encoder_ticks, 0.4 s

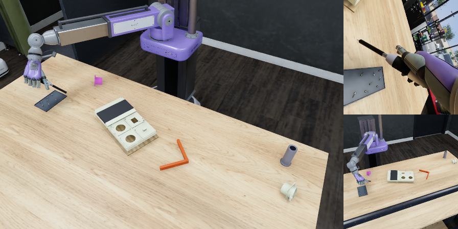R joints 28 94 240 32 -68 -80, 799 -298 126, 20 -21 -96, 75 66 1, 0, tips 66 95 79, 21 41 84, 5 32 77, -11 31 72, -27 34 65. Torso joints 530. Base. Camera 1426 809 1021, -62 -33 -71, -48 88 1
2369,3119,240,2408,1279,1133,0,66,95,79,21,41,84,5,32,77,-11,31,72,-27,34,65,530,0,0,2048

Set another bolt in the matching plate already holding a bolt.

2288,3142,217,2414,1323,1060,0,64,96,79,21,39,80,5,32,73,-11,31,68,-27,34,63,530,0,0,2048
